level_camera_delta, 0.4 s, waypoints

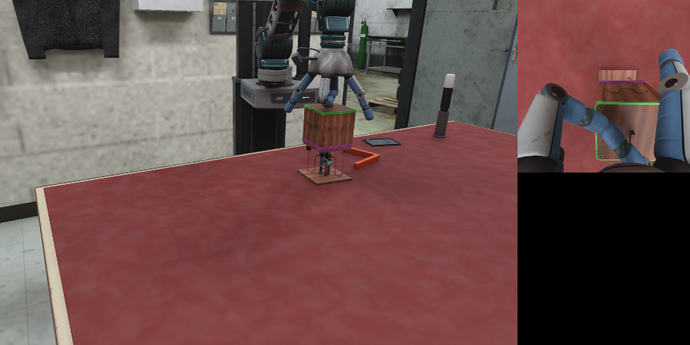R 180 214 1006, 0 100 0, 38 0 93, 0, tips 0 -6 126, 104 0 153, 0 6 126, -105 0 152. Base. Camera 1169, 1 36 93, 100 -2 0

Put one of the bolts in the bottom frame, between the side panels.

R500485500t500501499i498500501m500498498r508500504 B500500500
